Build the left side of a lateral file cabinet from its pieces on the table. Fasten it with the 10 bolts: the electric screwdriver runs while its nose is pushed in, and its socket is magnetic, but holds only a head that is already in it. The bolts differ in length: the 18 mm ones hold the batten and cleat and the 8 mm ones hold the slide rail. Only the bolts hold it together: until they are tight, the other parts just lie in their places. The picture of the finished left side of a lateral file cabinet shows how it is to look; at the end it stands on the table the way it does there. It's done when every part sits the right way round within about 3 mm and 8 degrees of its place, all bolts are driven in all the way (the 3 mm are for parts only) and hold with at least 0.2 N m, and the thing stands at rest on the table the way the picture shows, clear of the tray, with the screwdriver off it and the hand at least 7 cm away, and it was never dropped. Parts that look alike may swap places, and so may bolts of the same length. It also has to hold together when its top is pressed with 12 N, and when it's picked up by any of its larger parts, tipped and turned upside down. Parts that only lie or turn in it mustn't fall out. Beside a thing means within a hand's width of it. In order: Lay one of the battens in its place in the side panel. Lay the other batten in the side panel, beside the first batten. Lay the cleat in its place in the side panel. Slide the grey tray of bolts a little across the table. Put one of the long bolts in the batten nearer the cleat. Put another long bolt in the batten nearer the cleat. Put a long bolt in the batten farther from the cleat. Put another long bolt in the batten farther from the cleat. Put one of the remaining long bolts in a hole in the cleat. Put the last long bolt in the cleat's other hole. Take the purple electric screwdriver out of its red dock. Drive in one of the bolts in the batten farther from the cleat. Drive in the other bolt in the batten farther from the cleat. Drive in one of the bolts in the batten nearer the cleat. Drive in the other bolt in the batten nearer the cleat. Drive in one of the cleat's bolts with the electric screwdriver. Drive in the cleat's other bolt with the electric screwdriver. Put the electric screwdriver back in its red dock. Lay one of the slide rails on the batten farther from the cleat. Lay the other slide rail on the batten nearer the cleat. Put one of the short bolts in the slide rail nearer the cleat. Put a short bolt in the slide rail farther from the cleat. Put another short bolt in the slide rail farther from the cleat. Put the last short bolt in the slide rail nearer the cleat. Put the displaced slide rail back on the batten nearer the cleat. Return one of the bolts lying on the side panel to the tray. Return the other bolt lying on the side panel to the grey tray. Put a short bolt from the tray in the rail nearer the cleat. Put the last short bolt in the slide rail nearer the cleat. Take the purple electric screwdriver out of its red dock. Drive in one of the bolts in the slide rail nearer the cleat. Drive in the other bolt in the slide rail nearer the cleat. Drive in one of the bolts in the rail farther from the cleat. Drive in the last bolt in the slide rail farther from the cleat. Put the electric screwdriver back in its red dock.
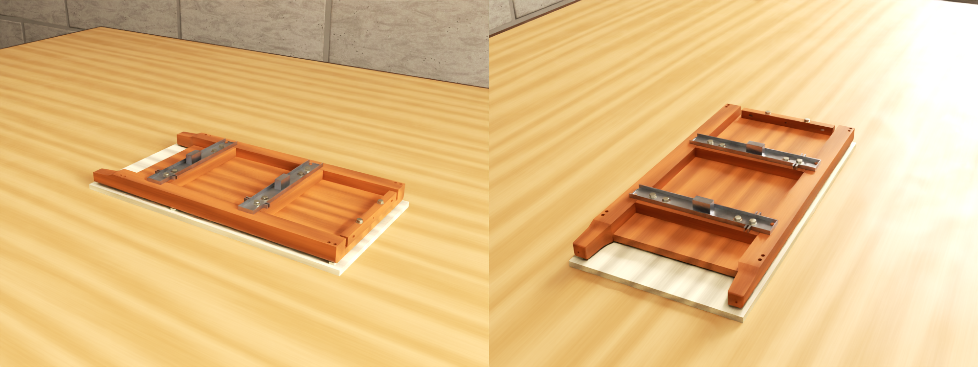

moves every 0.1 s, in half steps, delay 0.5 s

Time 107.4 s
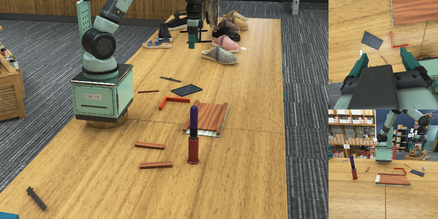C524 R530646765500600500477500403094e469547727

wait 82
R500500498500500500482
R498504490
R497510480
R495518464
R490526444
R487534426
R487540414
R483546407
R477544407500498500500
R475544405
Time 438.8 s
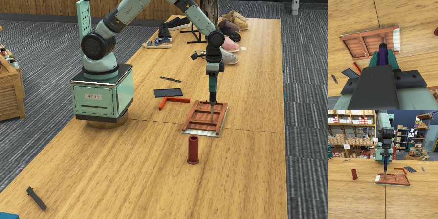C524 R546671683500600500475500403027e486557680

hold
Re510496558
R500508500
R504502502500500504500
R510498496502500510500
R520502493505500518500
R530506491507500524500
R536508491509500528500
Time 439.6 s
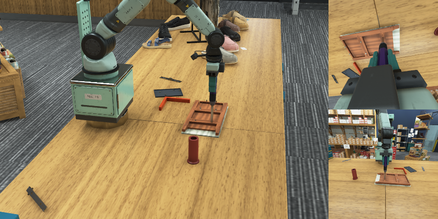C524 R545671683500600501475501403027e487556687

R538510491509500530500
R538510491507500528500
R534510491507500524500
R526510493505500518500
R514506498502500508500
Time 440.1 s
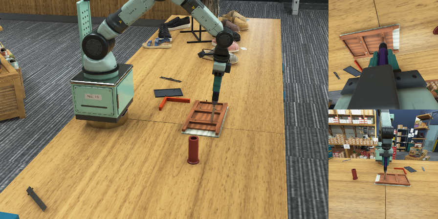C524 R551671682485599504475500403027e496567684

R506500500
R502496500
R498486500
R496476508500502494500
R503474532498502492500
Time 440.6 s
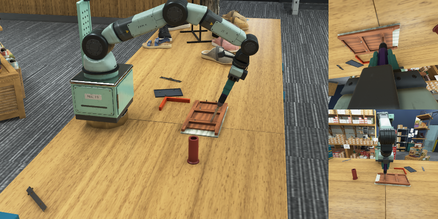C524 R560673680462592510475500403027e507588683

R514478560498500492500
R525486585498498492500
R527492595498500492500
R527494589498500492500
R523496573500500494500
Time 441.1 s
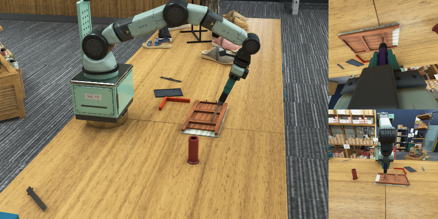C524 R560670681465593510474501403027e505583684

R514500550500500496500
R507502526
R504502510
hold
hold
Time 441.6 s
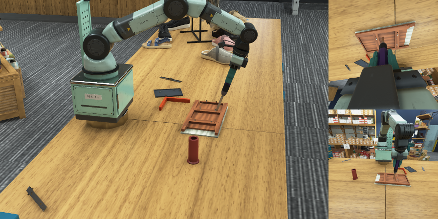C524 R566667704472596507475500403027e506582696

hold
hold
hold
hold
hold
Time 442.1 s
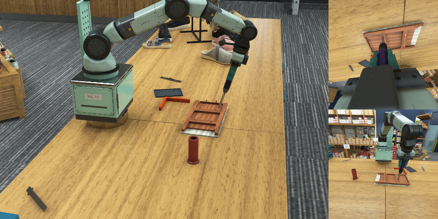C524 R567668709473596507475501403027e507583698

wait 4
R498500500
R494500502
R490500502
R488500502
R488502502
R494502500
R498502500
R500504500
R500504500
R500504500
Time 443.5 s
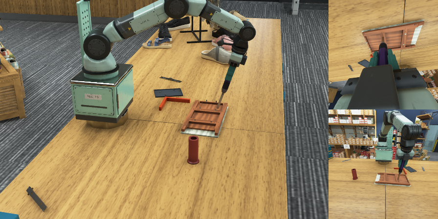C524 R565669709474596507475500403027e506581698

R500504500
R500498500
hold
hold
hold
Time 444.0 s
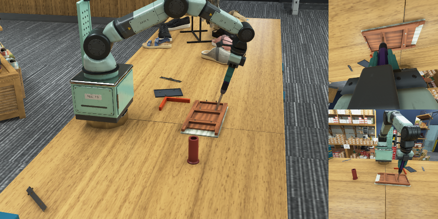C524 R565670709473596507475500403027e506581698

hold
hold
hold
R498498500
R496498500
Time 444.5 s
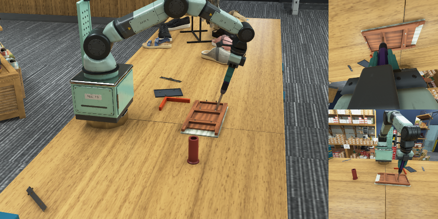C524 R565670709473596507475501403027e506581698

R494500502
R494500502
R494500502
R494498502500500498500
R488498502498500494500
R480496505498500488500
R470496507495500482500
R464496509493500478500
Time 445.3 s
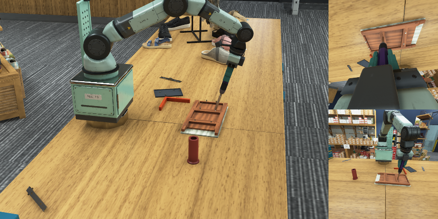C524 R563670710474596507475500403027e505579698

R466496509493500476500
R470498507495500480500
R480498507498500488500
R490498502498500492500
hold
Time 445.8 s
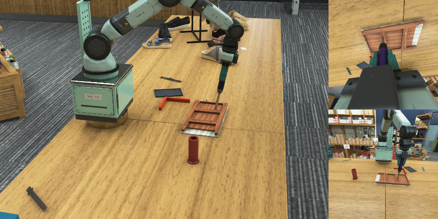C524 R557669711488599503475501403027e497566700

hold
R500498500
hold
hold
hold
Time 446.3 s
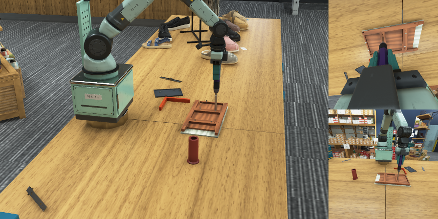C524 R553669712501600500475500403027e490559702

hold
R500504500
R500510500
R500516500
R500514500
hold
R500508500
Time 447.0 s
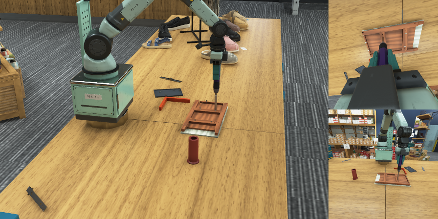C524 R553669712501600500475500403027e490559702

hold
hold
hold
hold
R498510500
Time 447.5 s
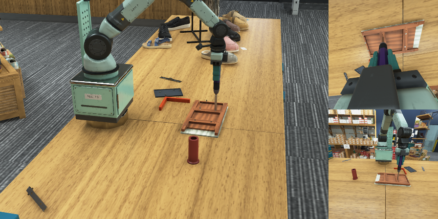C524 R553670712500600500475500403027e491559703

hold
R500508500
hold
hold
hold
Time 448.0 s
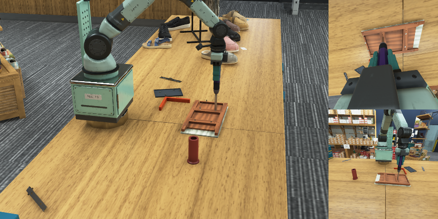C524 R553670712500600500475500403027e491559703

hold
R500510500
hold
hold
hold
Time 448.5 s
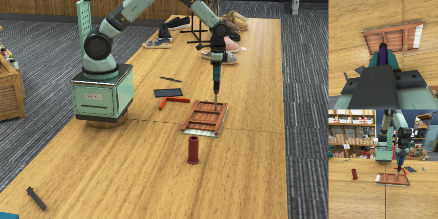C524 R553670712500600500475500403027e491559703

hold
hold
hold
hold
R498508500
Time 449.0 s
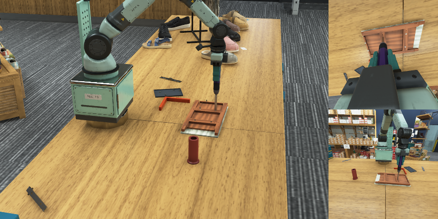C524 R553670712500600500475500403027e491560703

R498510500
hold
R500508500
hold
hold
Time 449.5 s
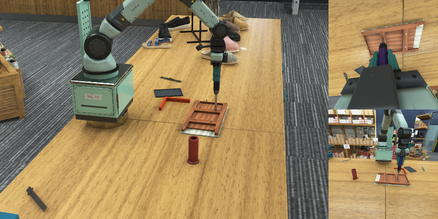C524 R553670712500600500475500403027e491560703

hold
R500510500
hold
hold
hold
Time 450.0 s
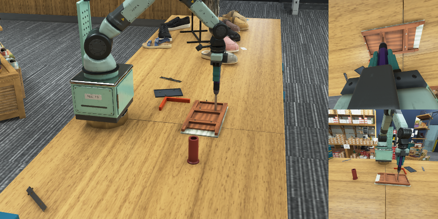C524 R553671712500600500475500403027e491560703

hold
hold
hold
hold
hold
